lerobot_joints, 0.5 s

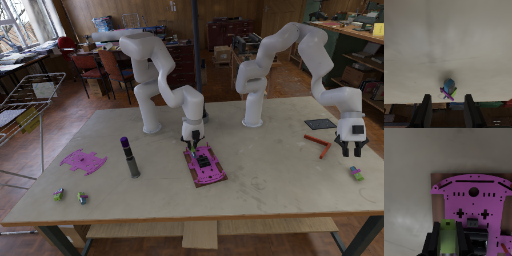R joints 46 8 -4 129 -3 51 -151, 378 -50 97, -7 -13 -99, -27 96 -10, 18. L joints -9 22 -40 127 80 40 64, 464 674 77, 57 -5 -82, 9 100 0, 40. Camera 1165 10 724, -83 -6 -55, -2 100 -8
{"right_j1.pos": 46.4, "right_j2.pos": 8.2, "right_j3.pos": -4.0, "right_j4.pos": 129.0, "right_j5.pos": -2.8, "right_j6.pos": 51.1, "right_j7.pos": -151.3, "right_grip.pos": 20, "left_j1.pos": -8.8, "left_j2.pos": 22.5, "left_j3.pos": -39.8, "left_j4.pos": 126.5, "left_j5.pos": 79.8, "left_j6.pos": 40.4, "left_j7.pos": 64.3, "left_grip.pos": 45}

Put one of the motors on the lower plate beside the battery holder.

{"right_j1.pos": 46.6, "right_j2.pos": 11.5, "right_j3.pos": -3.6, "right_j4.pos": 130.4, "right_j5.pos": -4.1, "right_j6.pos": 46.7, "right_j7.pos": -149.5, "right_grip.pos": 0, "left_j1.pos": -8.8, "left_j2.pos": 22.4, "left_j3.pos": -39.8, "left_j4.pos": 126.5, "left_j5.pos": 79.8, "left_j6.pos": 40.4, "left_j7.pos": 64.3, "left_grip.pos": 45}
